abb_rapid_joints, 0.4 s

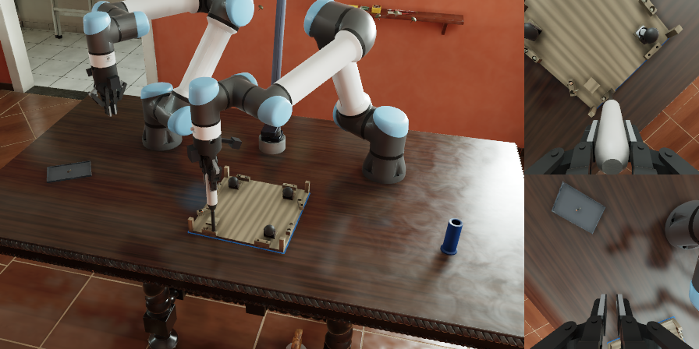R joints -35 -36 125 89 90 -95, 338 -450 276, 0 0 -100, -87 50 0, 11. L joints 33 26 79 105 91 -16, 545 -49 205, 0 2 -100, 75 66 1, 29. Camera 1724 401 1075, -80 -20 -56, -25 97 1
T_ROB_R: MoveAbsJ [-34.7,-35.6,124.5,88.9,89.8,-94.7], vmax, fine, tool0;
T_ROB_R: g_MoveTo 11.3;
T_ROB_L: MoveAbsJ [32.8,25.6,79.3,104.8,90.7,-16.0], vmax, fine, tool0;
T_ROB_L: g_MoveTo 29.4;

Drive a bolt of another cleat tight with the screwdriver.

T_ROB_L: MoveAbsJ [32.9,25.8,79.9,105.4,90.9,-15.9], vmax, fine, tool0;
T_ROB_L: g_MoveTo 19.8;
